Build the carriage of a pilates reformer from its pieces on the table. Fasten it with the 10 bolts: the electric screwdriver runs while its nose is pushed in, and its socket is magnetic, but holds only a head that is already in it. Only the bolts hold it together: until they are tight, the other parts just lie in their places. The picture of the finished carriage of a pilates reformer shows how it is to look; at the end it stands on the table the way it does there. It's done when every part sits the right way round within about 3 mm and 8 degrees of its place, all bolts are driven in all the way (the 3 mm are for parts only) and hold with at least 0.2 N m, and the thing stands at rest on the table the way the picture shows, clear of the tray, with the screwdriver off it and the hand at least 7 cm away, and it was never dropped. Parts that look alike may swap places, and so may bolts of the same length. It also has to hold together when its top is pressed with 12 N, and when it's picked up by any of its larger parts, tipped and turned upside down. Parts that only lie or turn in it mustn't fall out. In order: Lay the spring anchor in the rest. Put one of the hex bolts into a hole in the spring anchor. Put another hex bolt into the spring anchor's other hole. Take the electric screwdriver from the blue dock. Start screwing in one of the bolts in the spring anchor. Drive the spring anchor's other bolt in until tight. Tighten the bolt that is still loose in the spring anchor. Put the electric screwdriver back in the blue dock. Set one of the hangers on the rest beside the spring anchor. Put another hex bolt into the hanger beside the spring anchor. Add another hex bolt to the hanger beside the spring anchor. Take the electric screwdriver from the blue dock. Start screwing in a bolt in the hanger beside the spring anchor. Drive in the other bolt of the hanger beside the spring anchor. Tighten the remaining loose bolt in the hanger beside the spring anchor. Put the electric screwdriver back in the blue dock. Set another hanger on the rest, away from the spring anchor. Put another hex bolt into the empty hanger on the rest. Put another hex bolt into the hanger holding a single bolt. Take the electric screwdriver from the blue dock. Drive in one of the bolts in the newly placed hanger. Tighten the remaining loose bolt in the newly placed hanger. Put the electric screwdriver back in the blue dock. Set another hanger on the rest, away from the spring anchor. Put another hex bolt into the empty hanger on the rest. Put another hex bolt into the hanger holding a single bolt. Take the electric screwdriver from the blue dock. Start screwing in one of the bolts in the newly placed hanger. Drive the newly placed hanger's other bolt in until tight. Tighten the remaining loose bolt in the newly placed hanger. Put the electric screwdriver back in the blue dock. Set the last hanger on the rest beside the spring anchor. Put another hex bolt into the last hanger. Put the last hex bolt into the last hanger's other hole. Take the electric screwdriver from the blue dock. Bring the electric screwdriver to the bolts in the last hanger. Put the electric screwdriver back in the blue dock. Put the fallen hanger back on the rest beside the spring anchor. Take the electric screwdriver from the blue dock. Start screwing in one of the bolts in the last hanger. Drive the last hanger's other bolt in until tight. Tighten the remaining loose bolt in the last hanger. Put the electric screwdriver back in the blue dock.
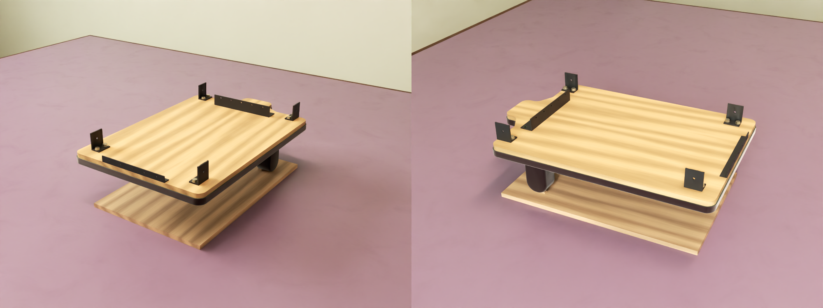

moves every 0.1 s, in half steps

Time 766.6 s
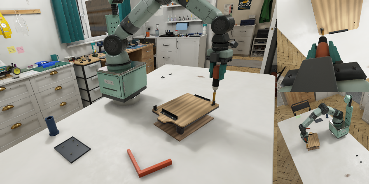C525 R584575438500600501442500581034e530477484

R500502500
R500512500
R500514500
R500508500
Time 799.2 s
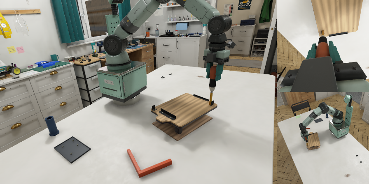C525 R580575436499600501442499581034e529475484

hold
hold
hold
R500504500
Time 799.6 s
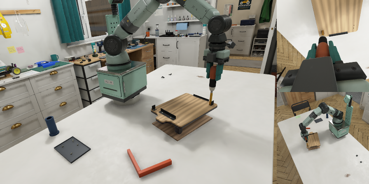C525 R580575436499600501442499581034e529475484

R500512500
R498516500
hold
R500510500
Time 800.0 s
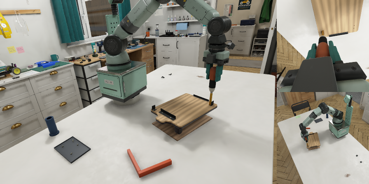C525 R580576436500600501442499581034e529476484

hold
hold
hold
R500502500
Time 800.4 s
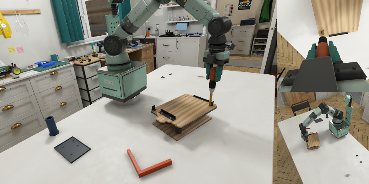C525 R580576436499600501442499581034e530476484

R500492500
R500490500
R500492500
hold
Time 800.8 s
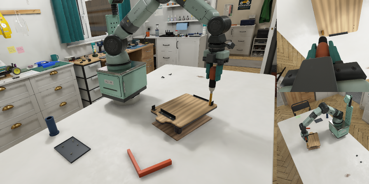C525 R580575436500600501442499581034e529475484

hold
hold
hold
hold
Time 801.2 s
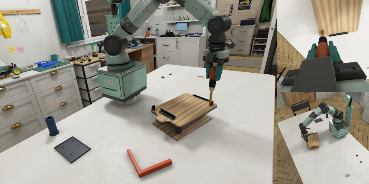C525 R580575436499600501442499581034e529475484

hold
hold
hold
hold
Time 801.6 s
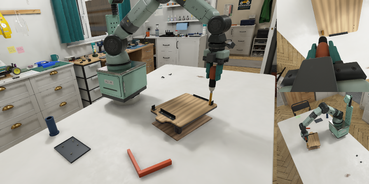C525 R580575436499600501442499581034e529475484

hold
hold
hold
hold
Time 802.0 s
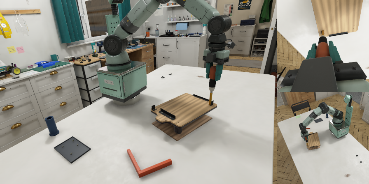C525 R580575436499600501442499581034e529475484

hold
hold
hold
hold
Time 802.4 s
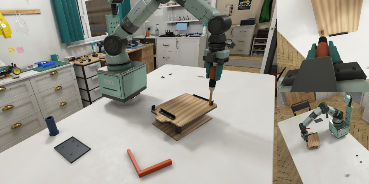C525 R580575436499600501442499581034e529475484

hold
hold
R500502500
R500510500
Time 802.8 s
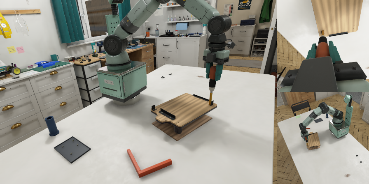C525 R580575436499600501442499581034e529475484

R500516500
R500514500
hold
R500510500
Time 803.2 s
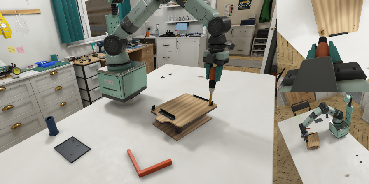C525 R580576436499600501442499581034e529476484

hold
hold
R500504500
R500496500
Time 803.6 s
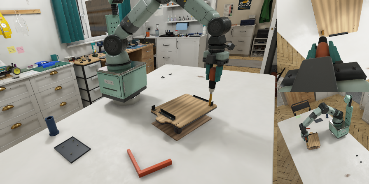C525 R580576436499600501442499581034e529476484

R500490500
R500490500
hold
hold
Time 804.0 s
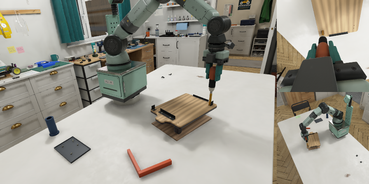C525 R579575436500600501442499581034e529475484

R500496500
hold
hold
hold
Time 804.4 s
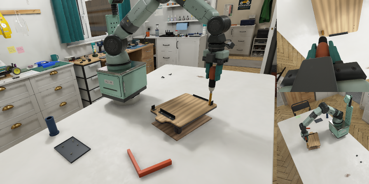C525 R579575436500600501442499581034e529475484

hold
hold
hold
hold
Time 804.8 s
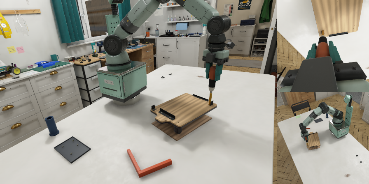C525 R579575436499600501442499581034e529475484

hold
hold
hold
hold
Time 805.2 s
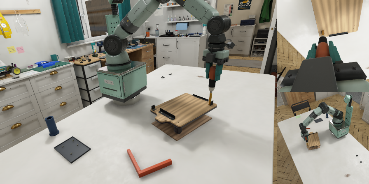C525 R579575436499600501442499581034e529475484

hold
hold
hold
hold
